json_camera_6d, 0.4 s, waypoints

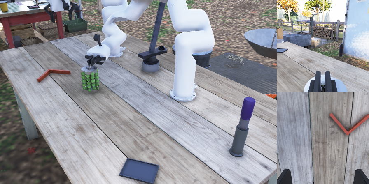R -418 -400 1385, 1 86 51, -81 30 -50, 89. L -229 -153 1249, -24 49 -84, -97 -14 20, 6. Camera 644, 0 -86 -51
{"right": {"position": [-0.418, -0.400, 1.385], "rotation": [0.584, 0.408, -0.702, -0.812, 0.303, -0.499], "gripper": 0.089}, "left": {"position": [-0.229, -0.153, 1.249], "rotation": [0.015, -0.859, -0.511, -0.970, -0.137, 0.201], "gripper": 0.006}}

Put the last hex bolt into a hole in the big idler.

{"right": {"position": [-0.418, -0.400, 1.384], "rotation": [0.584, 0.408, -0.702, -0.812, 0.302, -0.499], "gripper": 0.089}, "left": {"position": [-0.228, -0.152, 1.251], "rotation": [0.016, -0.859, -0.511, -0.970, -0.137, 0.201], "gripper": 0.005}}
